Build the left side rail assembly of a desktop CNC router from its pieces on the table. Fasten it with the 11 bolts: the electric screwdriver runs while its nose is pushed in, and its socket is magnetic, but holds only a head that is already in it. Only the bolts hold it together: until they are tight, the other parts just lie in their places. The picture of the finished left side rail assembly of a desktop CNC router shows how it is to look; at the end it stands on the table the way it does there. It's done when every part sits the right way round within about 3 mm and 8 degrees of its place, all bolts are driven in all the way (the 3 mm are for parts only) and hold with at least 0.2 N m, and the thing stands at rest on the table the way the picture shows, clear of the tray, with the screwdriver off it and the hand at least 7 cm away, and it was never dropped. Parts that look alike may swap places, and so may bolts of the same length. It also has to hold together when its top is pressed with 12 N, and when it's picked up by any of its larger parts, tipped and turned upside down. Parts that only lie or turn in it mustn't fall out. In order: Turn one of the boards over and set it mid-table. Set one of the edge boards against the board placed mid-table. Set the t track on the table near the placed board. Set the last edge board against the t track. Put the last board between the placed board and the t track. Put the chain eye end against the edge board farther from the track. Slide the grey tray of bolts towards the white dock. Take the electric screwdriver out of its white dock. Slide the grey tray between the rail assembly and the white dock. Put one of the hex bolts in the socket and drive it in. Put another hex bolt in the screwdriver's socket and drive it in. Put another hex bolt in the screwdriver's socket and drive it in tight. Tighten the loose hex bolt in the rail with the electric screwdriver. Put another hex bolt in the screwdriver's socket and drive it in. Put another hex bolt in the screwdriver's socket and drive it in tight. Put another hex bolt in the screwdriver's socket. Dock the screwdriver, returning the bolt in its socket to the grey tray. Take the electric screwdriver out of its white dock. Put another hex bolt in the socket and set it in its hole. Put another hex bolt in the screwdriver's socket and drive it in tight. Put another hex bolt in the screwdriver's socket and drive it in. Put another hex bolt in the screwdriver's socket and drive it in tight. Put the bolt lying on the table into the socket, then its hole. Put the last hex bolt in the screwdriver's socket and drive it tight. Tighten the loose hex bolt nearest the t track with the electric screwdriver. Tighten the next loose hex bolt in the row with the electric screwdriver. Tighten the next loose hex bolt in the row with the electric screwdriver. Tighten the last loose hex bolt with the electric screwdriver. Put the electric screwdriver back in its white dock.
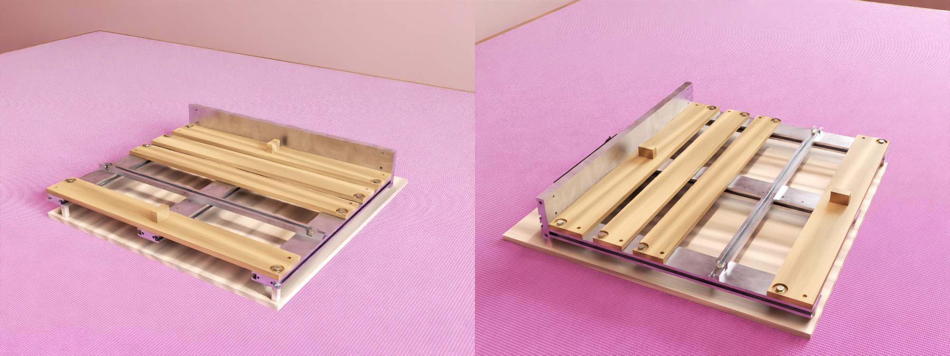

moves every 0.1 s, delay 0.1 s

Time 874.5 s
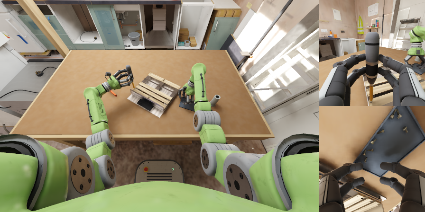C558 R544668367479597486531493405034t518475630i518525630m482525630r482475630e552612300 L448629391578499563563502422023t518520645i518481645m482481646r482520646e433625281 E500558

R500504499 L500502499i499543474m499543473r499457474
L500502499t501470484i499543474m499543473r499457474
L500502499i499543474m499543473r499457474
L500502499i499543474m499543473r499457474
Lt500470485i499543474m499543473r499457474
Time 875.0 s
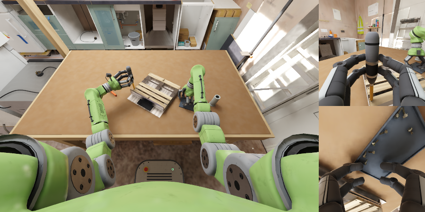C558 R544670367479597486533494406034t518475630i518525630m482525630r482475630e552614300 L448631391578499563563502422023t519520645i518481645m482481646r482520646e433626281 E500558

Li499543474m499543473r499457474
L501499499i499543474m499543473r499457474
Li499543474m499543473r499457474
Li499543474m499543473r499457474
Li499543474m499543473r499457474
Li499543474m499543473r499457474
Li499543474m499543473r499457474
Li499543474m499543473r499457474
Li499543474m499543473r499457474
Li499543474m499543473r499457474
Li499543474r499457474
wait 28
L500501499
L500503498
L500504498
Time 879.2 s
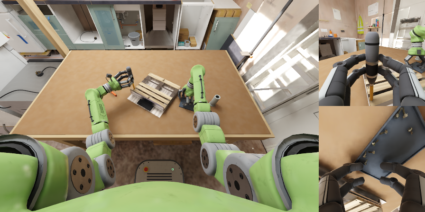C558 R544670367479597486533494406034t518475630i518525630m482525630r482475630e552614300 L448632391578499563563502422023t519520645i518481645m482481645r482520646e433626281 E500558

L500506498
hold
hold
hold
hold
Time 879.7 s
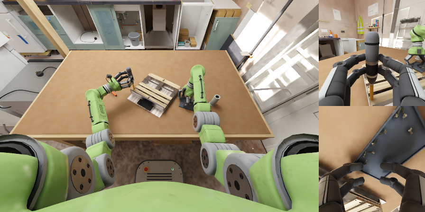C558 R543670368479597486533494406034t518475630i518525630m482525630r482475630e551614300 L448633392578499563563503422023t519520645i518481645m482481645r482520646e433626282 E500558

hold
hold
R500500499 Lt499470485
L500505499
hold
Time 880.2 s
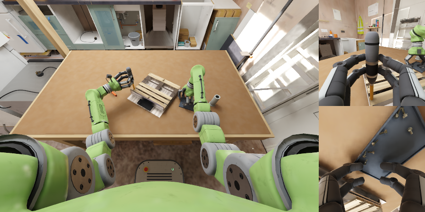C558 R543670368479597486533494406034t518475630i518525630m482525630r482475630e551614300 L448633392578499563563503422023t519520645i518481645m482481645r482520646e433626282 E500558

R501499499
R502499498
R503500496
R502500495 L501505498
R502499495
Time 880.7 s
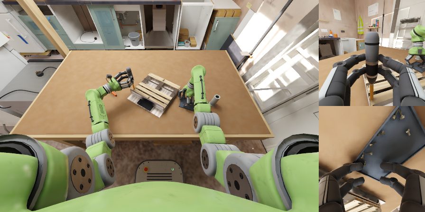C558 R544670367479597487533494406034t518475630i518525630m482525630r482475630e552614299 L447633392578499563563502422023t518520645i518481645m482481645r482520646e433626282 E500558

R503499495
R502499495
R501498496
R500492499 L500505499
R500487500
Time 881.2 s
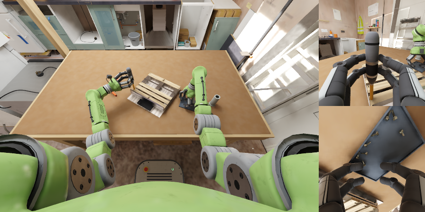C558 R545669365479597487533494406034t518475630i518525630m482525630r482475630e552615297 L448633392578499563563503422023t518520645i518481645m482481645r482520646e433626282 E500558

R499485501
R500486501
R500491500
L501505499
hold
